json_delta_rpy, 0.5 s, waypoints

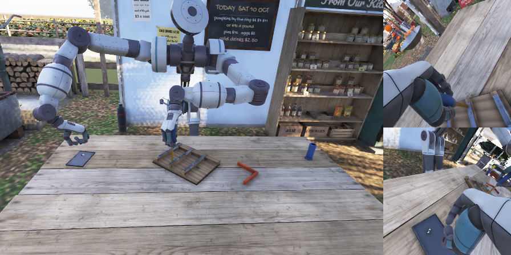R 518 -621 90, -3 0 -100, -33 94 1, 0, tips 24 46 133, 28 70 135, 8 54 93. L 622 -100 169, -3 21 -98, -91 41 11, 21, tips 21 -31 153, 34 -74 154, 9 -72 154. Base. Camera 1658 -118 750, -90 10 -43, 9 100 5

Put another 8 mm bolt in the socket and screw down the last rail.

{"right": {"position": {"x": 9.5, "y": -10.5, "z": -45.7}, "rotation": {"roll": 1.3, "pitch": 1.3, "yaw": -27.5}, "thumb": {"thumb_x": 0.0, "thumb_y": -0.1, "thumb_z": 0.0}, "index": {"index_x": 0.0, "index_y": 0.1, "index_z": 0.0}, "middle": {"middle_x": 0.0, "middle_y": -0.1, "middle_z": 0.0}}, "left": {"position": {"x": 0.0, "y": -0.1, "z": 0.9}, "grip": 0.05, "thumb": {"thumb_x": 1.7, "thumb_y": -26.0, "thumb_z": -8.0}, "index": {"index_x": -2.4, "index_y": 13.2, "index_z": -5.0}, "middle": {"middle_x": -0.5, "middle_y": 10.1, "middle_z": -4.2}}, "base": {"forward": -0.1, "left": 0.1, "turn_left": 0.0}}
